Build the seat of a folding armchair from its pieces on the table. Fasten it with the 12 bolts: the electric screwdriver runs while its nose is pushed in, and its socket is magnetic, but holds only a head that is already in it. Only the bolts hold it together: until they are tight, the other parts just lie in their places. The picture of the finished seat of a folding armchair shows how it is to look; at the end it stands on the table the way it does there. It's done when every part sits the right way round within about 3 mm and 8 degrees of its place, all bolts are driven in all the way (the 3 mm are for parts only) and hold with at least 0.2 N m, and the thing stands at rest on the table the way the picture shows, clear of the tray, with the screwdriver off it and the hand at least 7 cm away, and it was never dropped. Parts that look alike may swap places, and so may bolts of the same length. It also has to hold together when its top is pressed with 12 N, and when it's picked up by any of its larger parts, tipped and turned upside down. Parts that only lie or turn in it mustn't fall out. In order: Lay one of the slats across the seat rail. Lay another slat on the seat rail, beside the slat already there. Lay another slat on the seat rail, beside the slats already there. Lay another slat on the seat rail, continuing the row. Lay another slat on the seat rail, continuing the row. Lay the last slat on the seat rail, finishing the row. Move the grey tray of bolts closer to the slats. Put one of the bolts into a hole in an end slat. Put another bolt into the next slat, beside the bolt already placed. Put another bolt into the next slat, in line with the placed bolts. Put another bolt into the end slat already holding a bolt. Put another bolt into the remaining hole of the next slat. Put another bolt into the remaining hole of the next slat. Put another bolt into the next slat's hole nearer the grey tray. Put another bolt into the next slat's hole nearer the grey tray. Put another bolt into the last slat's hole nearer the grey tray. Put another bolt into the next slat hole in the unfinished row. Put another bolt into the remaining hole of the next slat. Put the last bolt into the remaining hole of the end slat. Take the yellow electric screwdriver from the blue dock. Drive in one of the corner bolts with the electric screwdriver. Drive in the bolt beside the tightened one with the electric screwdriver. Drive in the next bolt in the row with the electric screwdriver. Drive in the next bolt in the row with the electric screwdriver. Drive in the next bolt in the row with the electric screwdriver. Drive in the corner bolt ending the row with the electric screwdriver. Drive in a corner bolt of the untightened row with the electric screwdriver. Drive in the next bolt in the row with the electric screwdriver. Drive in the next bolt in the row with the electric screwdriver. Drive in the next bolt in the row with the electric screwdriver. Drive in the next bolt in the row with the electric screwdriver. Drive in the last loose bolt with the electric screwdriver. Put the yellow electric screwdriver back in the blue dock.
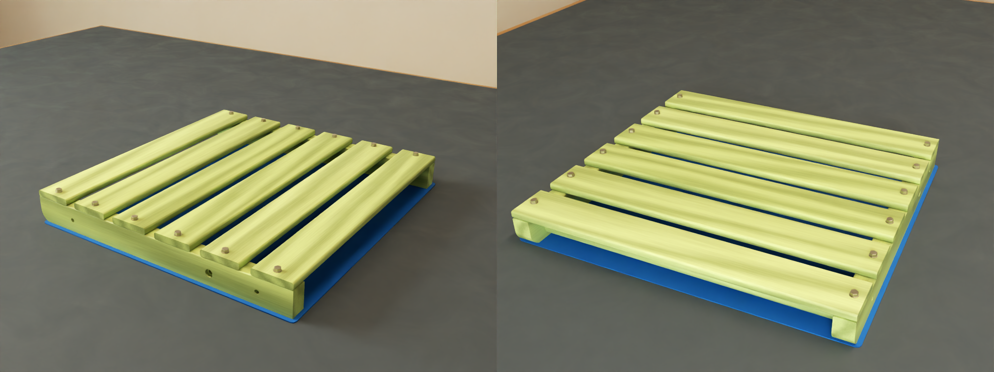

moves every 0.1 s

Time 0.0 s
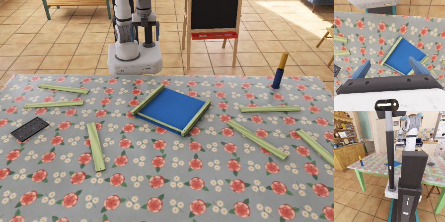C540 R475648565499600500599501513110e438573648

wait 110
R499498500
R495493499
R488491497500502500500
R474497494500508500500
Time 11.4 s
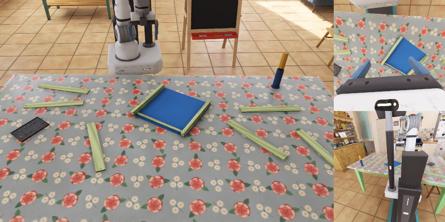C540 R472646564499600500599501512110e438573649

R461506490500514500496
R453513488500518500500
R452517487500520500490
R452521488500522501500
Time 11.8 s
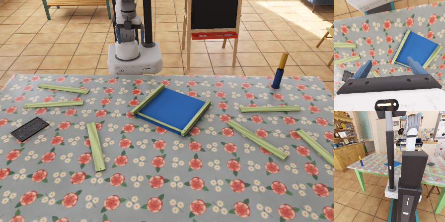C540 R455650559500600500599500489097e437573649

R451523488500523501488
R451523487500524501500
R452522486500525501486
R453523486500526501500
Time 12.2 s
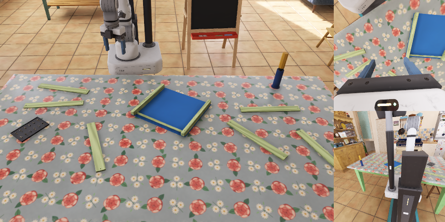C540 R436659554500600500590500457076e437573642

R453524487499527501489
R453526488499527501500
R452526489500526501500
R452526488500526500500
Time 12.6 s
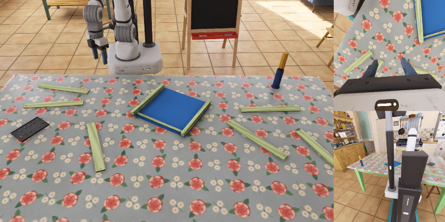C540 R417669549500600500569500427065e434574633

R453526487500526500500
R455527488500525501500
R456528488500524501503
R456528488499523501500
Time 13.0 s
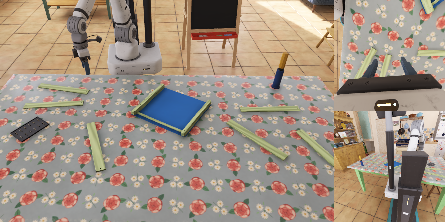C540 R399680544500600501540501408065e427578621

R458526488499521501500
R464522490500517501495
R471519491500513501500
R478515494500510500500
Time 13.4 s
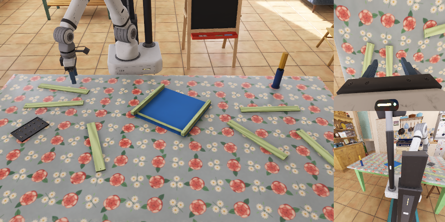C540 R384689540500600500516500401063e419583611

R483511495500507500500
R488508497500504501500
R491507497499502501500
R494506498
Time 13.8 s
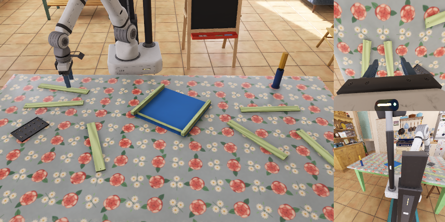C540 R379693538499600500509500400063e415585607

R496505499
R497504499
R498503500
R498503500
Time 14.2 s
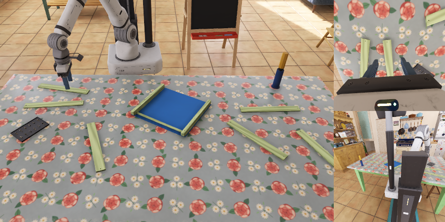C540 R377695537499600500509500400063e414586606

R499503500
hold
hold
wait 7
R500501500
